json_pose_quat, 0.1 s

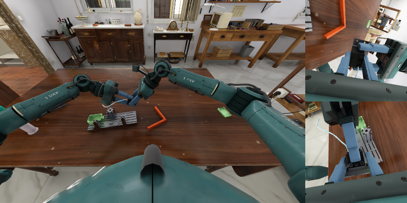R 472 99 212, -10 68 -72, 99 4 -10, 45. L 471 116 209, -2 -88 -47, 13 -47 88, 28. Base. Head 0 45. Camera 111 0 563, 71 0 -71, 0 -100 0
{"right": {"position": [0.472, 0.099, 0.212], "rotation": [0.300, -0.656, -0.657, -0.221], "gripper": 0.045}, "left": {"position": [0.471, 0.116, 0.209], "rotation": [0.515, 0.855, 0.050, -0.044], "gripper": 0.028}, "base": [0.000, 0.000, 0.000], "head": [-0.001, 0.787]}

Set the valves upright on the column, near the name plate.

{"right": {"position": [0.474, 0.087, 0.226]}, "left": {"position": [0.471, 0.116, 0.210], "gripper": 0.000}}
